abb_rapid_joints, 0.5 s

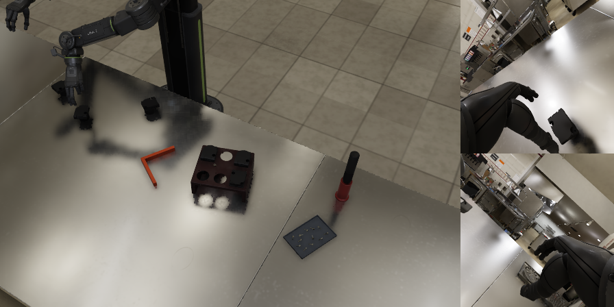R joints 10 38 -2 124 28 -59 18, 547 -272 286, 49 7 -87, 86 12 50, 56, tips 12 5 104, 20 74 105, 5 74 106, -9 34 55, -18 33 50. L joints 80 6 -107 66 49 -75 105, 615 25 131, -1 0 -100, -86 -51 1, 81, tips 13 8 104, 20 -87 105, 5 -87 105, -8 -33 56, -18 -33 50. Torso joints 780. Base. Camera 1443 1196 1326, -56 -33 -76, -50 86 0
T_ROB_R: MoveAbsJ [9.7,38.3,-2.0,124.2,27.9,-59.4,18.0], vmax, fine, tool0;
T_ROB_R: g_MoveTo 56.2;
T_ROB_R: Set_thumb [12.5,4.9,104.4];
T_ROB_R: Set_index [19.9,73.9,105.2];
T_ROB_R: Set_middle [4.9,73.6,105.5];
T_ROB_R: Set_ring [-8.6,33.6,55.3];
T_ROB_R: Set_little [-17.9,32.7,50.0];
T_ROB_L: MoveAbsJ [79.6,5.8,-107.4,66.2,49.3,-75.3,104.8], vmax, fine, tool0;
T_ROB_L: g_MoveTo 80.6;
T_ROB_L: Set_thumb [12.5,8.2,104.0];
T_ROB_L: Set_index [20.2,-86.5,104.9];
T_ROB_L: Set_middle [5.4,-86.8,105.3];
T_ROB_L: Set_ring [-8.1,-33.3,55.7];
T_ROB_L: Set_little [-18.2,-33.3,50.2];
Set_torso [779.5];
Set_base [0.0,0.0,0.0];

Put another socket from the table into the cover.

T_ROB_R: MoveAbsJ [10.0,38.5,-2.0,124.3,28.1,-59.8,18.1], vmax, fine, tool0;
T_ROB_R: g_MoveTo 56.5;
T_ROB_R: Set_thumb [12.1,4.4,104.4];
T_ROB_R: Set_index [19.8,74.3,105.2];
T_ROB_R: Set_middle [4.9,73.5,105.5];
T_ROB_R: Set_ring [-8.6,33.6,55.4];
T_ROB_R: Set_little [-17.9,32.7,50.1];
T_ROB_L: MoveAbsJ [78.1,4.1,-110.6,62.6,49.6,-71.7,106.4], vmax, fine, tool0;
T_ROB_L: g_MoveTo 80.5;
T_ROB_L: Set_thumb [12.6,7.4,104.4];
T_ROB_L: Set_index [20.1,-86.5,104.9];
T_ROB_L: Set_middle [5.4,-87.0,105.3];
T_ROB_L: Set_little [-18.1,-33.3,50.3];
Set_torso [776.8];
Set_base [0.0,-0.1,0.0];
